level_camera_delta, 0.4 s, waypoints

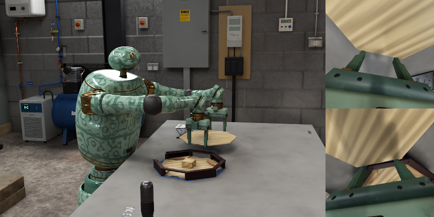R 161 542 1862, -2 100 -3, 89 1 -45, 75. L 297 541 2130, 2 100 2, -89 0 45, 75. Base. Camera 1373, 0 19 98, 100 2 0

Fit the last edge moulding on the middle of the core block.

R501499509503501499499 L494499492497501502499 B503388499
